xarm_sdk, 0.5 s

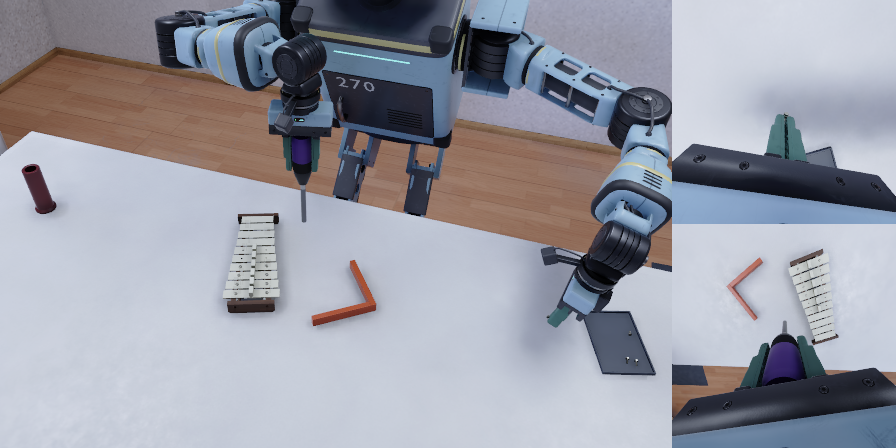R 495 -34 268, 5 0 -100, 27 -96 1, 37. L 526 480 58, 0 -26 -96, -98 21 -6, 2. Base. Camera 1372 341 965, -70 -25 -67, -33 94 0
right.set_servo_cartesian([494.7, -34.5, 268.1, 179.4, -2.7, 15.6])
right.set_gripper_position(286)
left.set_servo_cartesian([526.2, 479.7, 58.2, -176.7, -14.9, -103.3])
left.set_gripper_position(14)
base.move(0.0, 0.0, 0.0)

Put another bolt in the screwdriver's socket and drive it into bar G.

right.set_servo_cartesian([494.5, -34.6, 269.0, 179.4, -2.8, 15.6])
right.set_gripper_position(11)
left.set_servo_cartesian([517.1, 358.6, 63.8, -174.2, -31.1, -101.3])
left.set_gripper_position(3)
